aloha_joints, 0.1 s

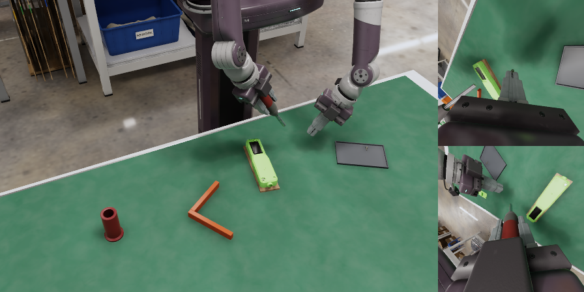R joints 16 16 58 79 43 48 -77, 406 -168 968, -2 55 -84, 41 -76 -51, 32. L joints -15 57 31 69 47 39 -75, 437 -19 843, -20 -42 -89, 71 56 -42, 2. Torso joints 791. Base. Camera 1157 -686 1682, -64 32 -69, 44 90 1
[-0.264, 0.988, 0.536, 1.199, 0.814, 0.683, -1.308, 0.02, 0.280, 0.275, 1.005, 1.381, 0.758, 0.841, -1.343, 0.34, 0.791, 0.000, 0.000, 0.000]

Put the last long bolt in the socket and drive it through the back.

[-0.278, 0.973, 0.541, 1.236, 0.908, 0.660, -1.141, 0.00, 0.281, 0.274, 1.005, 1.381, 0.757, 0.843, -1.343, 0.24, 0.792, 0.000, 0.000, 0.000]
